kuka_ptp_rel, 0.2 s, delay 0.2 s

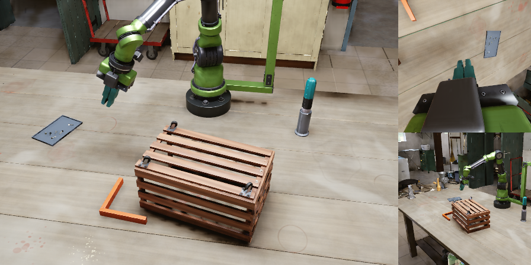R joints -23 11 -57 112 -27 55 -32, 313 -254 196, 3 -41 -91, -13 -91 40, 6. Camera 1207 175 805, -78 -14 -61, -17 99 -1

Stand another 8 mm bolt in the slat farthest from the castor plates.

PTP_REL {A1 -9.30, A2 0.32, A3 -0.43, A4 -0.89, A5 -5.90, A6 5.23, A7 14.59}
GRIP(3.7)
